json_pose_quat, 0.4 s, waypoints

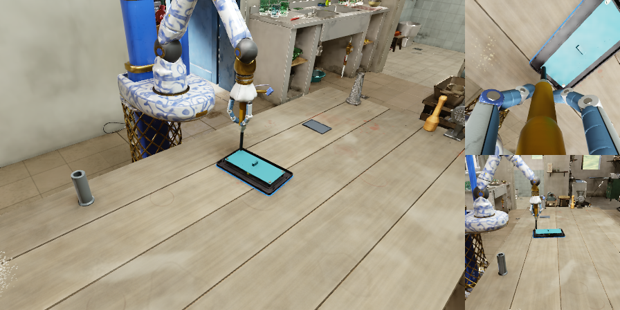R 457 51 159, -2 3 -100, 34 -94 -3, 21, tips 0 -20 146, 10 17 145, -15 6 145. Base. Camera 1153 -641 679, -60 56 -57, 66 75 4
{"arm": {"position": [0.457, 0.051, 0.159], "rotation": [0.015, -0.985, -0.170, 0.006], "gripper": 0.021, "thumb": [0.000, -0.020, 0.146], "index": [0.010, 0.017, 0.145], "middle": [-0.015, 0.006, 0.145]}, "base": [0.000, 0.000, 0.000]}

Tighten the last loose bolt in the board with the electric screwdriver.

{"arm": {"position": [0.457, 0.052, 0.157], "rotation": [0.020, -0.986, -0.166, 0.003], "gripper": 0.028, "thumb": [0.000, 0.013, 0.124], "index": [-0.021, -0.015, 0.110], "middle": [0.022, -0.013, 0.111]}}
